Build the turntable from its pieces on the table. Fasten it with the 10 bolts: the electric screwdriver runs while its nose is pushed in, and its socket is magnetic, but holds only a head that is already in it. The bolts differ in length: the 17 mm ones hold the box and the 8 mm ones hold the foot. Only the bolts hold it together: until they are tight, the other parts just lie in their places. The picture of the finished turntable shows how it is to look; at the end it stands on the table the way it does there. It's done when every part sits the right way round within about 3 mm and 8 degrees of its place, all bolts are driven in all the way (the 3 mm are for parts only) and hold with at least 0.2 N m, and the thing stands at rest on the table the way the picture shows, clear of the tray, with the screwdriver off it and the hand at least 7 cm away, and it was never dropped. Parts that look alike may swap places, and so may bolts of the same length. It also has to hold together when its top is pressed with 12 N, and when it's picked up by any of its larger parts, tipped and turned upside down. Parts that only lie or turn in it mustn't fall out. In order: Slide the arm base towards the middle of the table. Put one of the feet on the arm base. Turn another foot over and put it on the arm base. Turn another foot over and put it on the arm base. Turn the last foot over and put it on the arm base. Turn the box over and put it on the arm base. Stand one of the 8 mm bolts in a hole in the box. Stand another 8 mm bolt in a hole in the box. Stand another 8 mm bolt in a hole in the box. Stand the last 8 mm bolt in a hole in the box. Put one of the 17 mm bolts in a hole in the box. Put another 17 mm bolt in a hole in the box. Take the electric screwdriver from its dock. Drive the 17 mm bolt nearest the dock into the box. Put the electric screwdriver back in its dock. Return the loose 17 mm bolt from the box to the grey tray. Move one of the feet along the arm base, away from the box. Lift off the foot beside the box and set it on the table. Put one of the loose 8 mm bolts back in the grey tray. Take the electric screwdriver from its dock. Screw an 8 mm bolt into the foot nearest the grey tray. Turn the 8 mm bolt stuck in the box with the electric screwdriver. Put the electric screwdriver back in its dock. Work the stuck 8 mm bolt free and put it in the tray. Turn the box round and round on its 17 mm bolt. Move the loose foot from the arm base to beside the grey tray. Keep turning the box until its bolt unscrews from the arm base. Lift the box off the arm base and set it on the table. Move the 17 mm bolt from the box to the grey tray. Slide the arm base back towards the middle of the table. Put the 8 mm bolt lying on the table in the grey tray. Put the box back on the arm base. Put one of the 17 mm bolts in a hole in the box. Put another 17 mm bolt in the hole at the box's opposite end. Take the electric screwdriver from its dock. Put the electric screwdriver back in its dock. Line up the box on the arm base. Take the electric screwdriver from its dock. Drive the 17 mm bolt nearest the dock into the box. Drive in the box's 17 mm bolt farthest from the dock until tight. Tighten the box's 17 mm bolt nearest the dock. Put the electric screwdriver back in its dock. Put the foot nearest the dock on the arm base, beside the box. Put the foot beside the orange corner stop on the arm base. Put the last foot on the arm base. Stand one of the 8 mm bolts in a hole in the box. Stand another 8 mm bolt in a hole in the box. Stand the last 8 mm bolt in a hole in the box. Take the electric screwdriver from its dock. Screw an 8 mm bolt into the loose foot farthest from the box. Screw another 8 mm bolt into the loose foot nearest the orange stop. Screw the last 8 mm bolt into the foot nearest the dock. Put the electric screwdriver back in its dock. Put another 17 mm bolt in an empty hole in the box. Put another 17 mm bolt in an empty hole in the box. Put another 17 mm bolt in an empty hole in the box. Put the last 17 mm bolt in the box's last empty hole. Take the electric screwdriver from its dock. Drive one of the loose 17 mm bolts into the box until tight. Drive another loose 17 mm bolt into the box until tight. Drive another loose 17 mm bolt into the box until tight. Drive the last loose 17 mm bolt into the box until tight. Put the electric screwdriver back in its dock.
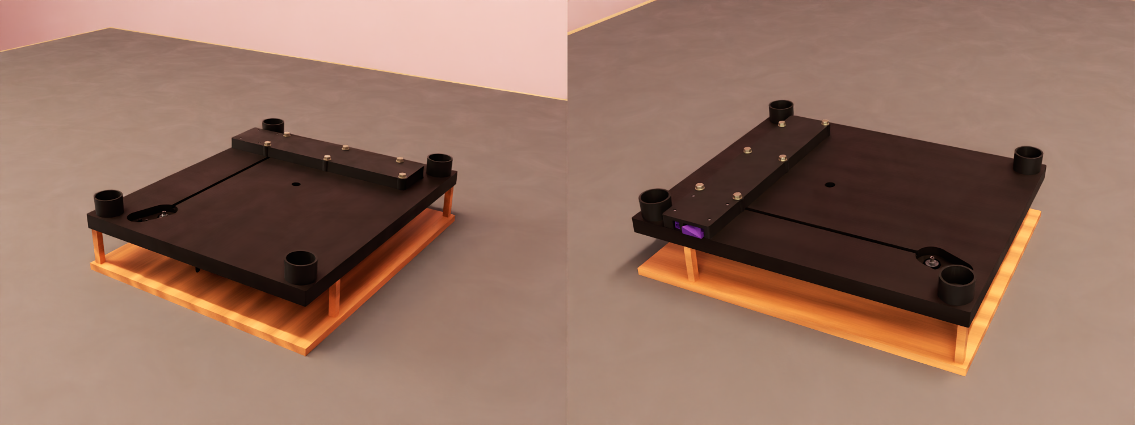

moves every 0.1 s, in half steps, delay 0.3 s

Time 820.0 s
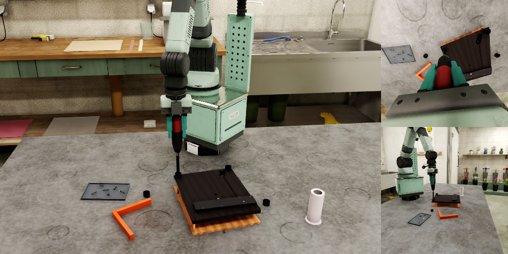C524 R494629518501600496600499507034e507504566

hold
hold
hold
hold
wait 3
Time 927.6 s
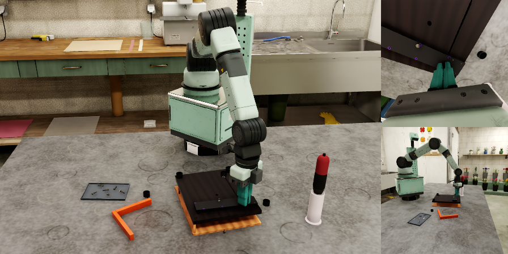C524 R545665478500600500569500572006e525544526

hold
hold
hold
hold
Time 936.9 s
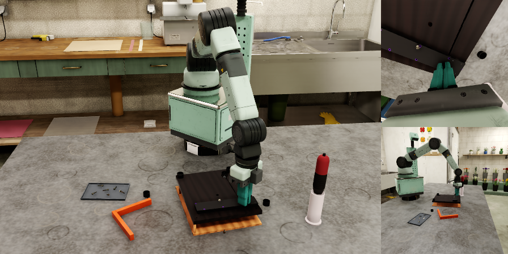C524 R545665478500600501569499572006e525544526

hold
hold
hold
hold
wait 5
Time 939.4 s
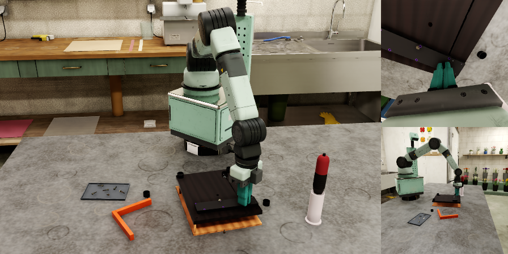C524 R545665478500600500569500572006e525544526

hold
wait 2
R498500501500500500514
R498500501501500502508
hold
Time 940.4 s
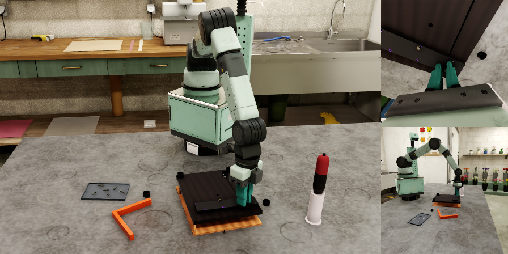C524 R545665478500600501569500572014e525544526

R502496499
R503490501
R500484500
R500482500
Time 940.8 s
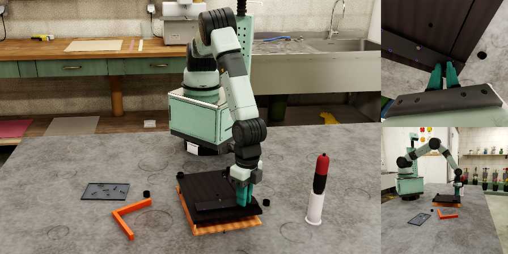C524 R545664478499600501569500572014e525544526

R500484500
R498484501500498500500
R488482502500482500500
R476480502500464500508
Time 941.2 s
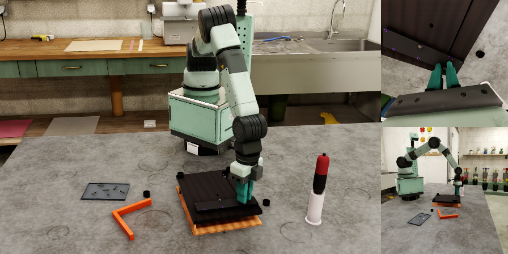C524 R545661478500600501569500572014e525541528

R468484504500448500500
R466490505500438500500
R466492505500434500500
R468492504500434500500
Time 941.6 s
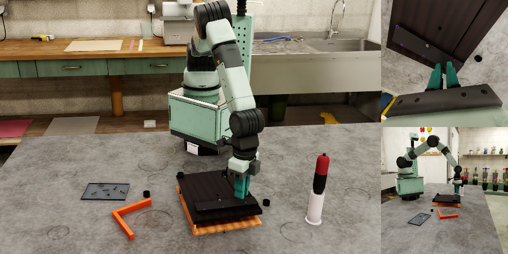C524 R541657479500600501551500586021e519538529

R469494506500434500500
R466496505500436500500
R466502505500446500500
R471512505502458499500
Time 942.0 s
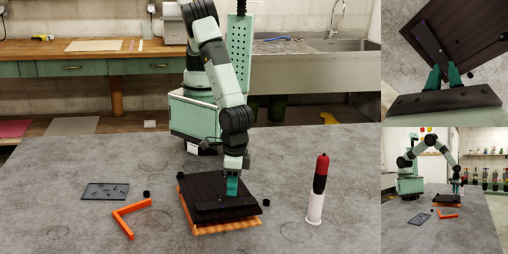C524 R535656480500600500506500600022e510537530

R483512503500478500500
R493504499500492500500
hold
hold
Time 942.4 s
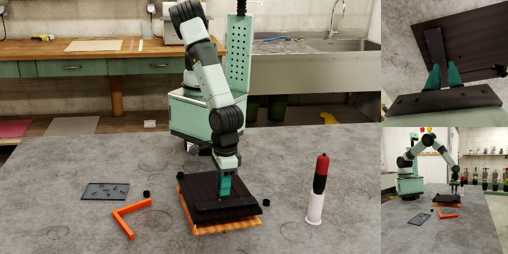C524 R529657481500600501476499597022e503539530

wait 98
R500500500500500500492
R500508500500502500500
R502518499500506500500
R503524498500508500500
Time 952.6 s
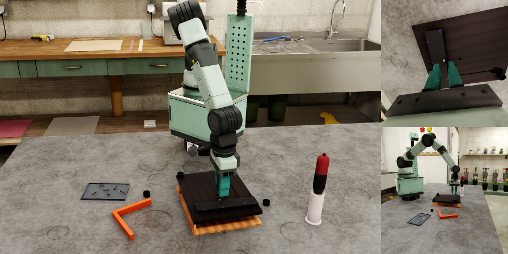C524 R529657480500600501475499597022e503539530

R503524498500508500500
R500520500
R500518500
R500514500
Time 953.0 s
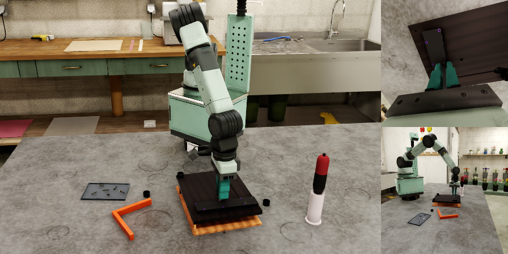C524 R529662480500600501480499598014e504541528

R500508500
R500504500
R500502500500500500486
hold
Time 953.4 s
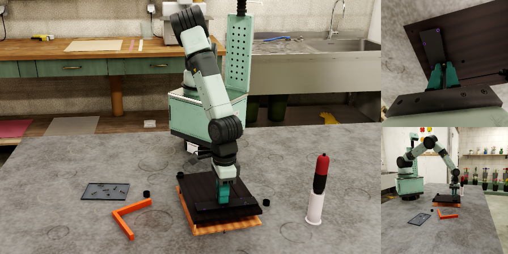C524 R529664480500600501480499598014e505543527

hold
hold
hold
hold
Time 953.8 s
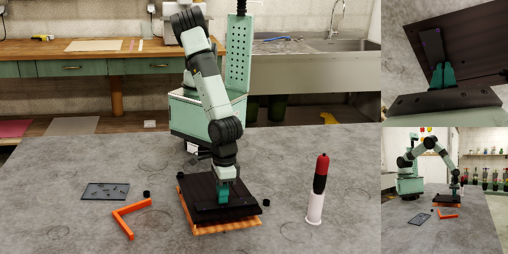C524 R529665480500600501480499598006e505544527

hold
hold
hold
hold
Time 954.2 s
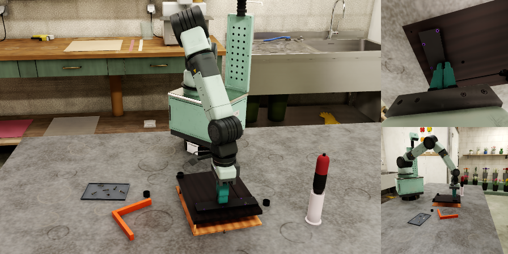C524 R529665480500600501480499598006e505543527

hold
hold
hold
hold
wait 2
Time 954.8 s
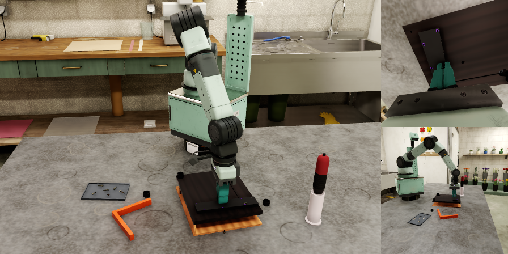C524 R529665480500600501480499598006e505544527

hold
hold
hold
hold
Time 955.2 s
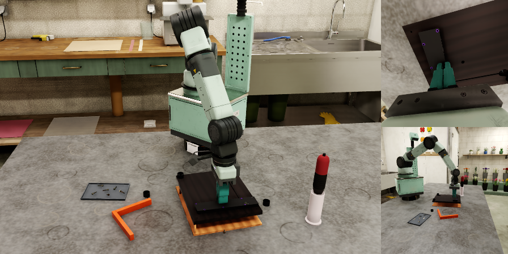C524 R529665480500600501480499598006e505544527

hold
hold
hold
hold
hold
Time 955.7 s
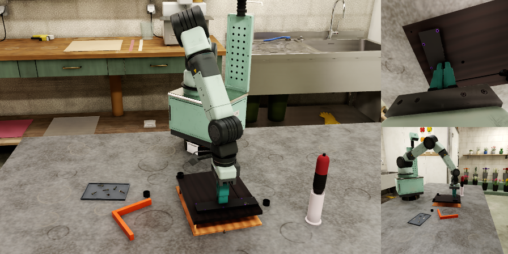C524 R529665480500600501480499598006e505544527

hold
hold
hold
hold
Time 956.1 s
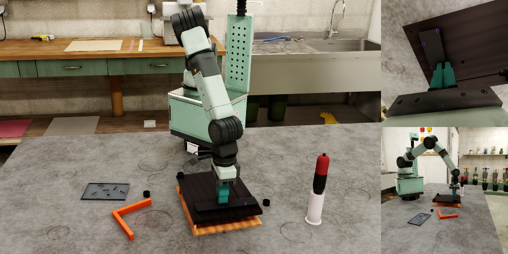C524 R529665480500600501480499598006e505543527

hold
hold
hold
hold
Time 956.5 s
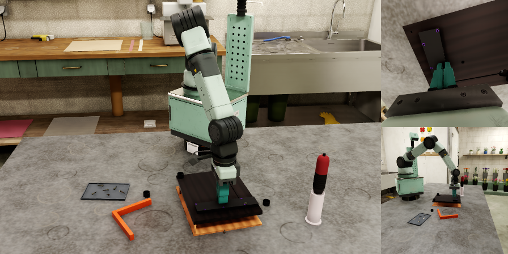C524 R529665480500600501480499598006e505543527

hold
hold
hold
hold
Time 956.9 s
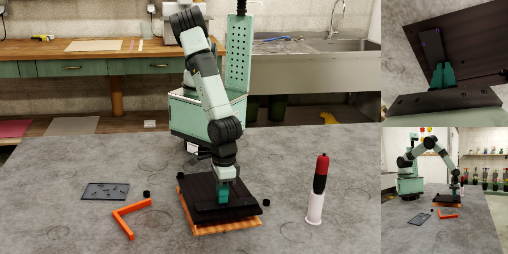C524 R529665480500600501480499598006e504544527

hold
hold
hold
hold
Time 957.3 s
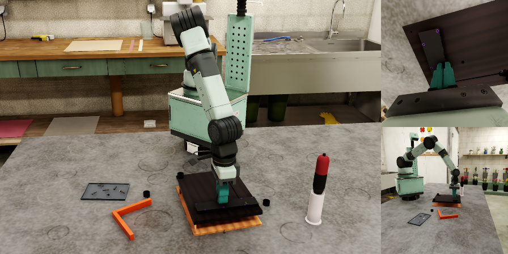C524 R529665480500600501480499598006e505543527

hold
hold
hold
hold
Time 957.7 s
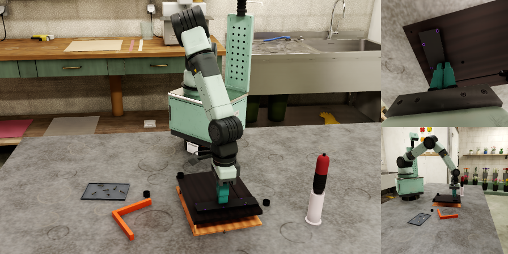C524 R529665480500600501480499598006e505543527

hold
hold
hold
hold
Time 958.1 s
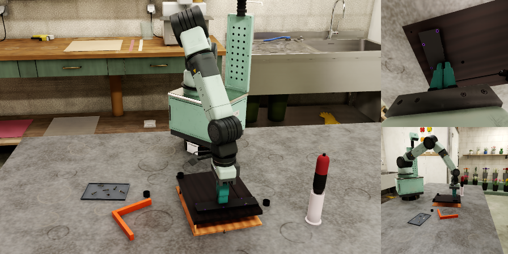C524 R529665480500600501480499598006e504544527

hold
hold
hold
hold
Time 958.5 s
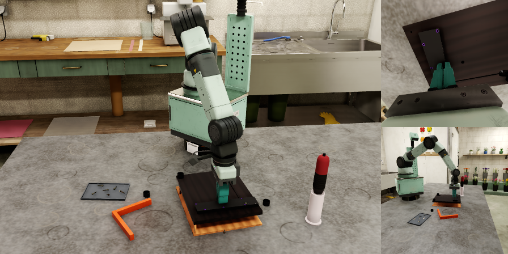C524 R529665480500600501480499598006e505543527

hold
hold
hold
hold
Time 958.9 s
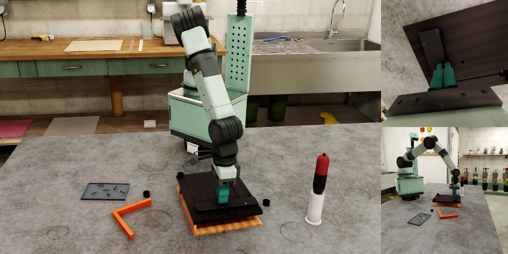C524 R529665480499600501480499598006e505543527

hold
hold
hold
hold
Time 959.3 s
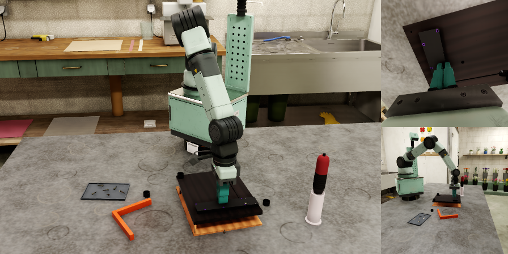C524 R529665480500600501480499598006e505543527

hold
hold
hold
hold
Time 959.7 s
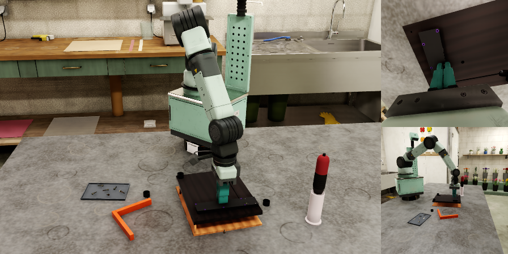C524 R529665480500600501480499598006e505543527

hold
hold
R500500500499500503500
R500502500498500505500
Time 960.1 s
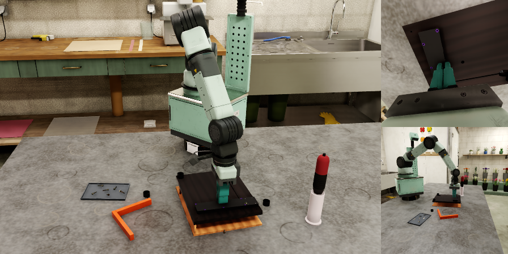C524 R529665480500600501480499598006e505543527

hold
hold
hold
hold
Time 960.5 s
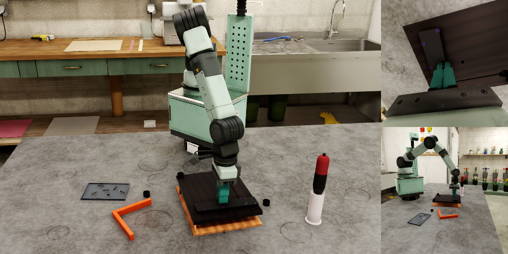C524 R529665480497600500480500598006e507543527

hold
hold
hold
hold
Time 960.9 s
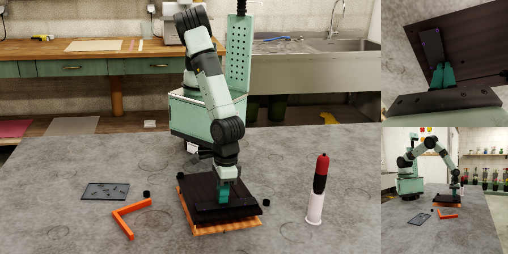C524 R529665480497600500480500598006e507543527

hold
hold
hold
hold
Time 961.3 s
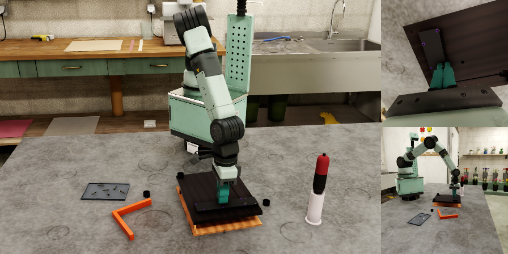C524 R529665480497600500480500598006e507543527

hold
hold
R500502500499500503500
R500504500498500505500
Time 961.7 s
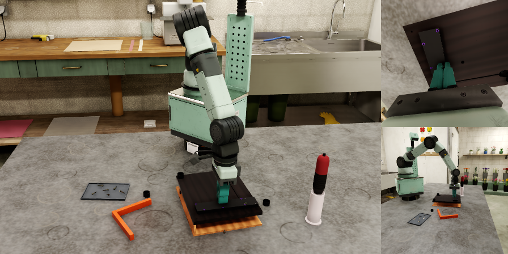C524 R529665480498600500480499598006e506543527

hold
hold
R498504501501500502500
hold
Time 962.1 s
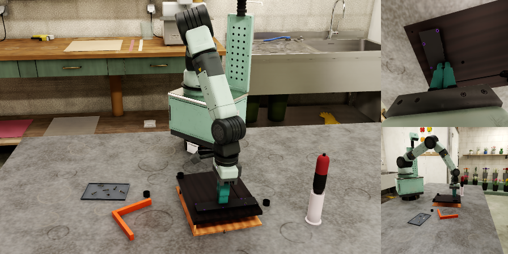C524 R529665480496600499480500598006e508543527

hold
hold
hold
hold
hold
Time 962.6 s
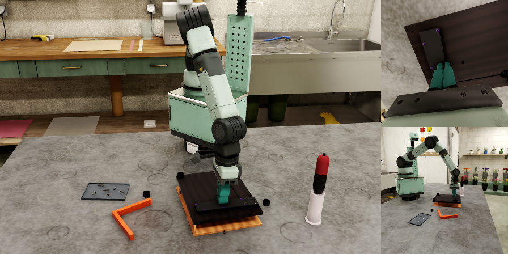C524 R529665480495600499480500598006e509543527

hold
hold
hold
hold
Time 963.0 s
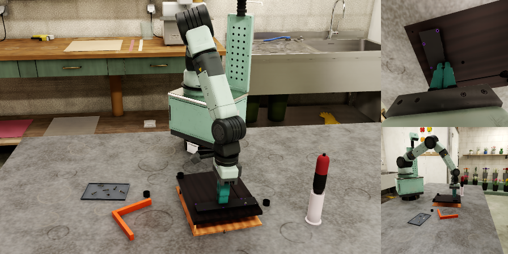C524 R529665480495600499480500598006e509543527

hold
R498504501501500502500
R498504501500500504500
R498504501501500506500
hold
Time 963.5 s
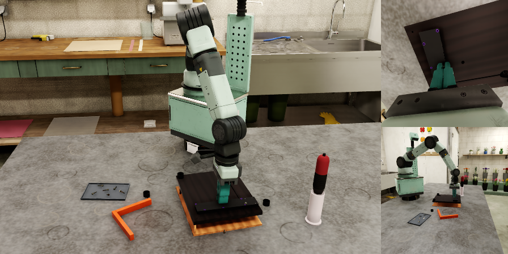C524 R529665480495600499480500598006e509543527

hold
hold
hold
hold
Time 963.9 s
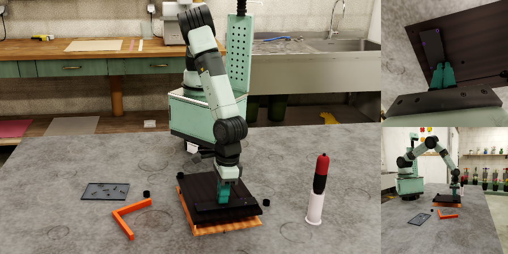C524 R529665480494600499480500598006e510543527

hold
hold
hold
hold
hold
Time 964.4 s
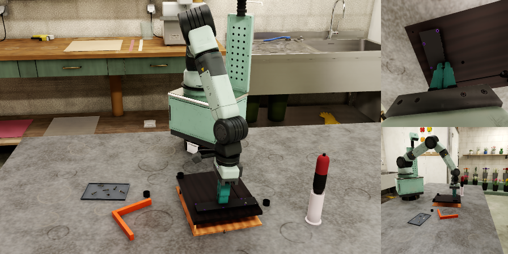C524 R529665480493600499480499598006e510543527

hold
hold
hold
hold
